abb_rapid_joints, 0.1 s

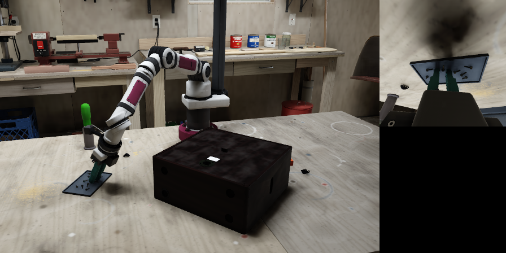R joints 42 66 63 -55 68 -84, 301 -437 18, -35 -35 -87, 71 -71 0, 13. Camera 1333 -389 553, -91 24 -34, 26 97 0
MoveAbsJ [42.3,66.3,63.1,-54.9,67.9,-84.2], vmax, fine, tool0;
g_MoveTo 12.9;

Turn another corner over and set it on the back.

MoveAbsJ [42.3,65.7,63.3,-54.9,68.3,-84.6], vmax, fine, tool0;
g_MoveTo 17.0;
